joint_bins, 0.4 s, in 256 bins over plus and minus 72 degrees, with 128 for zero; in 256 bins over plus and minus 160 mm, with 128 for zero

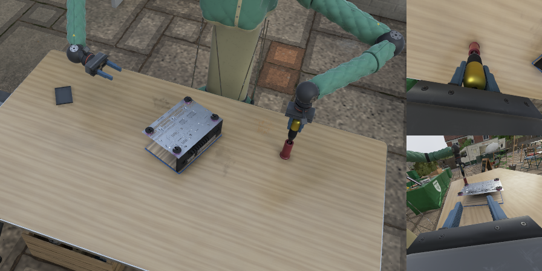R joints 42 75 -62 102 -10 54 -106, 686 -373 216, 17 98 -9, 99 -17 -1, 56. L joints 68 71 -74 112 -99 88 -140, 682 455 193, 0 0 -100, 0 -100 0, 37. Torso joints 710. Base. Camera 1972 364 1554, -62 -15 -77, -31 95 7

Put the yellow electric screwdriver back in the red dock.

128 128 128 128 128 128 128 131 125 127 127 127 126 125 128 3 128 128 128 128
